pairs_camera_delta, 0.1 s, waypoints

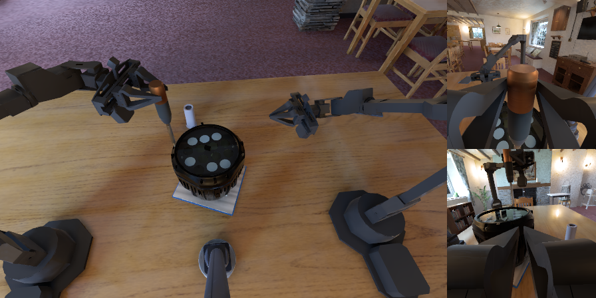R 149 -96 614, -98 17 -5, -17 -79 59, 6. L -135 -117 435, 97 23 -9, -23 79 -57, 30. Head -6 54. Camera 659, 0 -59 -81

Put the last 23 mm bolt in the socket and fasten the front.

R: position x=+0 y=+0 z=+0 rotation rx=+0.5 ry=-0.6 rz=+0.3 grip=+1 | L: position x=-2 y=+0 z=+7 rotation rx=-0.1 ry=-0.1 rz=-0.1 grip=-4 | head pan=+0.7 tilt=+0.0
